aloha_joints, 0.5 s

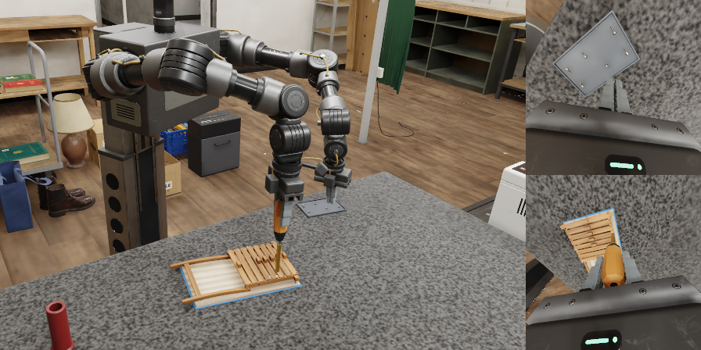R joints 110 20 -126 80 -66 23 -82, 606 -241 214, -1 -3 -100, 78 -63 1, 31. L joints 89 11 -119 74 -70 4 69, 574 189 58, -1 15 -99, 100 8 0, 2. Torso joints 742. Base. Camera 1051 -1158 829, -43 79 -44, 86 50 5
[1.558, 0.200, -2.081, 1.298, -1.215, 0.062, 1.197, 0.02, 1.917, 0.341, -2.199, 1.396, -1.152, 0.406, -1.435, 0.28, 0.742, 0.000, 0.000, 0.000]

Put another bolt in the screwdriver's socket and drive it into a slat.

[1.630, 0.111, -2.184, 1.472, -1.163, -0.095, 0.752, 0.03, 1.917, 0.341, -2.198, 1.397, -1.153, 0.405, -1.434, 0.00, 0.742, 0.000, 0.000, 0.000]
